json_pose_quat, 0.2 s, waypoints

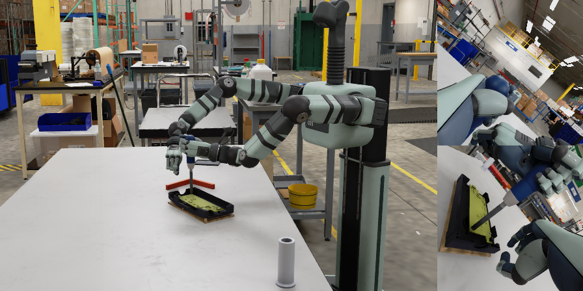R 654 -109 85, 16 28 -95, 47 82 32, 4, tips 14 27 90, 15 51 91, 6 36 63, -9 33 55. L 641 -89 216, 33 -93 13, -93 -35 -12, 0, tips 31 -55 85, 17 -29 64, 5 -27 62, -7 -24 58. Base. Camera 1300 1561 589, -43 -88 -22, -90 44 -1
{"right": {"position": [0.654, -0.109, 0.085], "rotation": [0.044, 0.254, 0.953, 0.157], "gripper": 0.004, "thumb": [0.014, 0.027, 0.090], "index": [0.015, 0.051, 0.091], "middle": [0.006, 0.036, 0.063], "ring": [-0.009, 0.033, 0.055]}, "left": {"position": [0.641, -0.089, 0.216], "rotation": [0.397, 0.514, -0.411, 0.640], "gripper": 0.000, "thumb": [0.031, -0.055, 0.085], "index": [0.017, -0.029, 0.064], "middle": [0.005, -0.027, 0.062], "ring": [-0.007, -0.024, 0.058]}, "base": [0.000, 0.000, 0.000]}

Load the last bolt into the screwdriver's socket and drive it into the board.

{"right": {"position": [0.654, -0.109, 0.084], "index": [0.015, 0.050, 0.091], "middle": [0.006, 0.036, 0.062], "ring": [-0.009, 0.034, 0.054]}, "left": {"position": [0.641, -0.090, 0.211], "rotation": [0.399, 0.512, -0.408, 0.641], "thumb": [0.028, -0.063, 0.079], "index": [0.018, -0.036, 0.042], "middle": [0.005, -0.037, 0.047], "ring": [-0.009, -0.038, 0.044]}}
